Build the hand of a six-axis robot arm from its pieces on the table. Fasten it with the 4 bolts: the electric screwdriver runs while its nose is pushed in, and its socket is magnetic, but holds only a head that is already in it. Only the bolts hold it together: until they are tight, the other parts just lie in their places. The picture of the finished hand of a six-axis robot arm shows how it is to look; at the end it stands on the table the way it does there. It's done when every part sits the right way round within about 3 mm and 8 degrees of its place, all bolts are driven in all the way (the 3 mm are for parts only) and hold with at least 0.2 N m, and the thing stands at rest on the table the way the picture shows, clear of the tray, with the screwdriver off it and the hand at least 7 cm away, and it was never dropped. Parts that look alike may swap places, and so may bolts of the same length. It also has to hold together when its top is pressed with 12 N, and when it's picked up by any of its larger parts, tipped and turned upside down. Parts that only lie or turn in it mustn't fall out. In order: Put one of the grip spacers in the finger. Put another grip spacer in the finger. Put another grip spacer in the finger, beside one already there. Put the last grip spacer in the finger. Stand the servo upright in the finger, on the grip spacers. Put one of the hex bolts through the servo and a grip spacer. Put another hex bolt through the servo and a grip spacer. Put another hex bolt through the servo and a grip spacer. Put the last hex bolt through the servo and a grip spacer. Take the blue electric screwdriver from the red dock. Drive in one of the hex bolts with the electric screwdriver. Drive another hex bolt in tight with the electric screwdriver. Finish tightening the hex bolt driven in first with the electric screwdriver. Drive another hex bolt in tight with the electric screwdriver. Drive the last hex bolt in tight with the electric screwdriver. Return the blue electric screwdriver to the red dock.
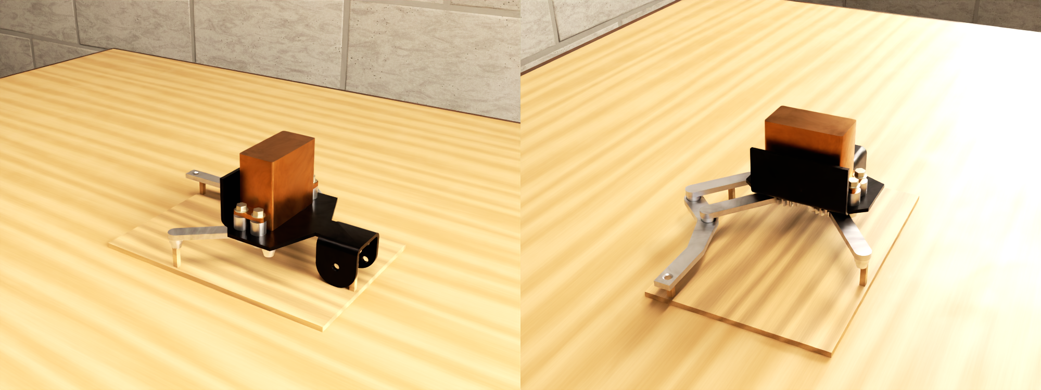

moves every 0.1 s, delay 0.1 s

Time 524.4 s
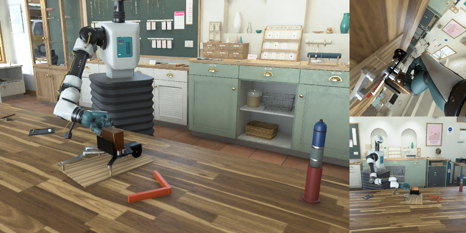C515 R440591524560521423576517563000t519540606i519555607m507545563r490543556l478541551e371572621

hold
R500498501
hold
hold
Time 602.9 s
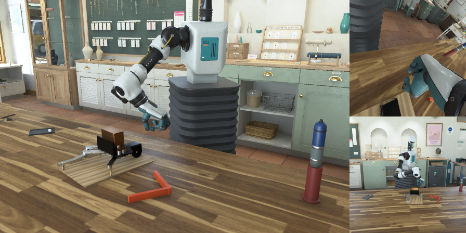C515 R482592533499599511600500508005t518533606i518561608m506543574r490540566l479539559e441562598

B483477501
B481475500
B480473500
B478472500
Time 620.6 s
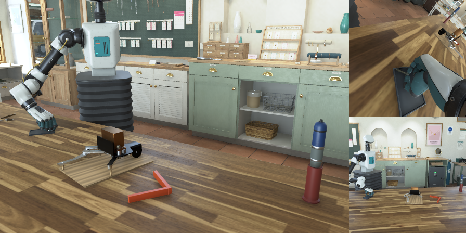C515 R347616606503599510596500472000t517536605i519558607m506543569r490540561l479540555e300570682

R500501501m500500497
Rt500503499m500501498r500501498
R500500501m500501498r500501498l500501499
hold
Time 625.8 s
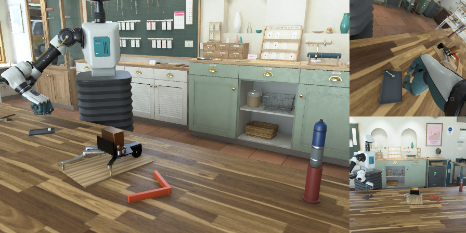C515 R345594599500599510600500500000t518541602i520554603m506544571r490540563l479539557e299563665

R498492492500490501500t499492503m500500502r500500502l500500502
R500495496501495500500t499492504
Rm500500502r500500502
Rt500499501i500501500r500500502l500500501
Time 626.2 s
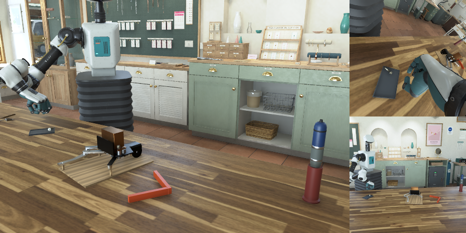C515 R344592597499599511600500509004t517533606i518561608m506543573r490540565l479539559e304564660

Rm500500501r500500501
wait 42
R501501503499501501500
R502506506499505501500
R504512510500509501500t500498500i500502500
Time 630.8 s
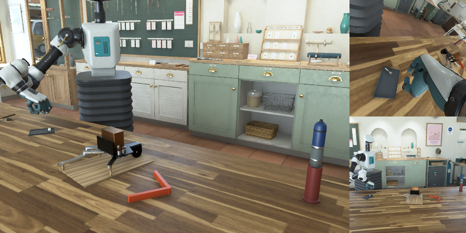C515 R345593597498599510600501508004t517533607i518561608m506543574r490540566l479539560e303565662

R505518513500513502500
R506521514500516503500
R505522515500516503500
R504521514500514502500
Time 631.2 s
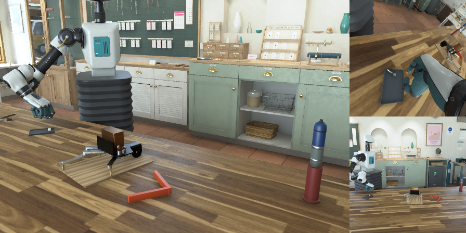C515 R346601602497599511599504488007t517531606i518563608m506543574r490540566l479539560e299567673

R503519511500509501500
R502517508500505501500
R501516505
R500512503
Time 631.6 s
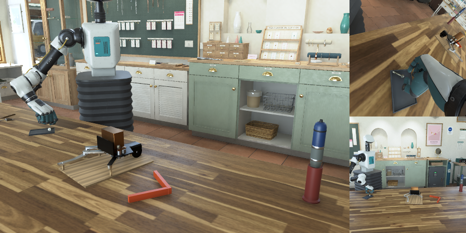C515 R347610607496599512597506476007t517531606i518563608m506543574r490540566l479539560e300569679

hold
hold
R501498500
hold
hold
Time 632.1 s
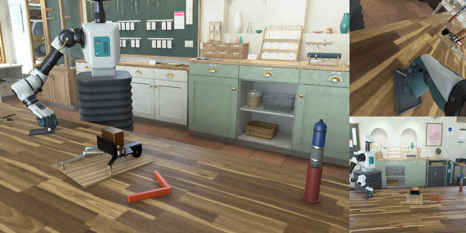C515 R347612607496599512597506476007t517531606i518563608m506543574r490540566l479539560e301570680

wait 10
R501502500
R502505500500500499500
R502506501500502499500
R500504502500504500500
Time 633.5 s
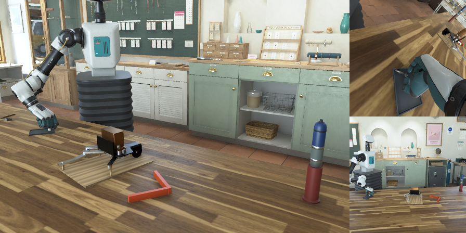C515 R347614607497599512597505475007t517531606i518563608m506543574r490540566l479539560e302571680

R497501502500508500500
R496499502499512500500
R496500503499514500500
R497500503500514500500
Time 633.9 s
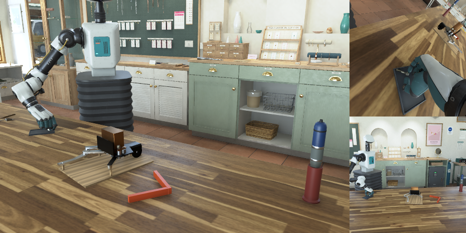C515 R345615608499599511592505461007t517531606i518563608m506543574r490540566l479539560e297568684

R497500503500514500500
R498500503500514500500
R500500504500511500500
R502499504500506500500t500502500i500498500
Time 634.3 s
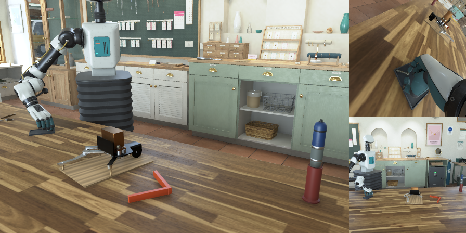C515 R344616609502599512583505444007t517531606i518563608m506543574r490540566l479539560e294565689

R504499505500503500500t500502499i500498499
R506499505t501505498i501495498m500500498r500500498l500500498
R506499504t501508496i501493496m500500497r500500497l500500497
Rt501507497i501494497m500500497r500500497
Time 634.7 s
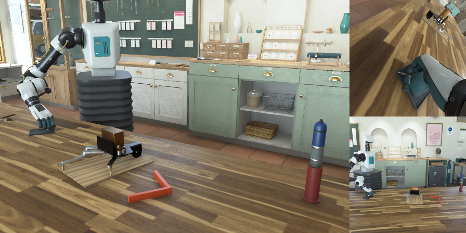C515 R346616611502599512581505442000t518536605i519558606m506543572r490540564l479539558e294566691

Rt499497502i499503502m500500502r500500502l500500502
Rt499494503m500500502r500500502l500500502
Ri499505503
Ri500502501m500500501r500500501l500500501
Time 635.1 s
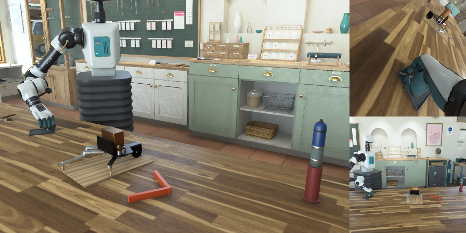C515 R346616611502599512581505442004t517533606i518561608m507543573r490540565l479539559e295566691

hold
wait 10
R501499500500499501500
R501499500500494501500
R501499500500490500500
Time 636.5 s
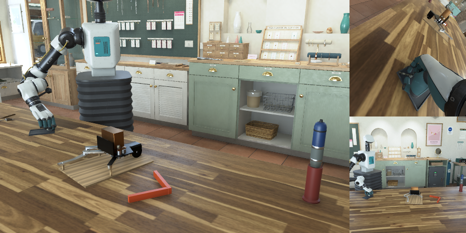C515 R346616611501599512583506445005t517532607i518562608m507543574r490540566l479539560e295567690

R501500500500491500500
R502501500500494500500
R501499500500501500500i499499500
hold
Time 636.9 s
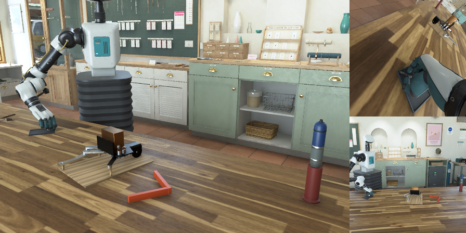C515 R346616610501599512587505451005t517532607i518561608m507543574r490540566l479539560e295567689

Rt500501500
hold
hold
Ri500501500
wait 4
Rt500501499i500499499
Rt501503498i501497498m500500498r500500498l500500498
Rt501504498i501496498m500500497r500500497
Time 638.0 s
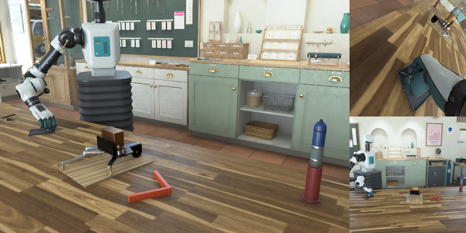C515 R346616610501599512586505450003t517534606i518560607m507543574r490540566l479539559e295567689

Rm500500497l501500497
Ri500498500m500500497r500500497l501500497
Rm500500497r500500497
Rt500501500i500499500m500500497l500500498
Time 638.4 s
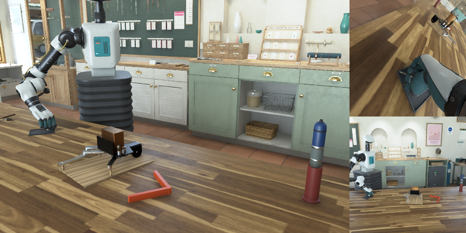C515 R346616610501599512586505450000t518537604i519557606m507543570r490540562l479539556e295567689

R501499501i500498500m500500497r500500497l500500498
R501500501t500501500m500500497
Rt500502500m500500497r500501498l500501498
R501500500i500499500m500501498r500501498
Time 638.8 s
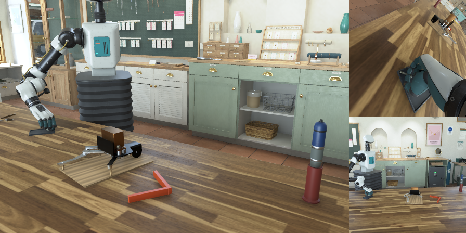C515 R346616611501599512586505450000t518538605i519556606m507543566r490540559l479539554e295567689

hold
Ri500498500m500501499r499501499l500501499
Rt500502500
hold
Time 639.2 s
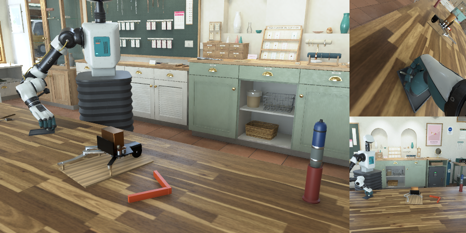C515 R346616611501599512586505450000t518539605i519555607m507544564r490542557l479541552e296567689

Rr500501499
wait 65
R500495500m500500501r500500501l500500501
R499489500
R499480500t500503499i501497499m500500502
R499474501500500501500t500504498i501496498m500500501
